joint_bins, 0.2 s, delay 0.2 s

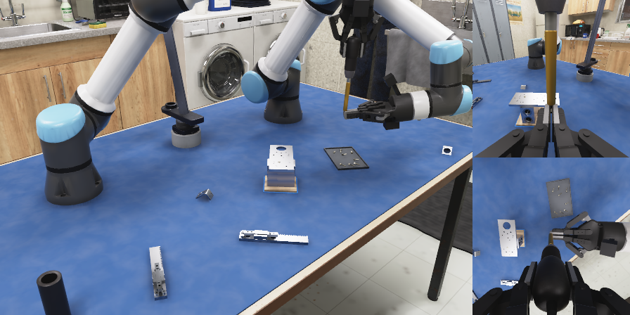R joints 44 38 36 73 90 -91, 494 190 366, 0 0 -100, 71 71 -1, 35. L joints -8 35 84 40 54 6, 507 206 187, -70 -70 -15, -70 71 0, 2. Camera 1119 -760 592, -68 59 -44, 66 75 -1

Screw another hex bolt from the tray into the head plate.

128 128 128 128 128 128 74 127 127 130 130 127 129 47
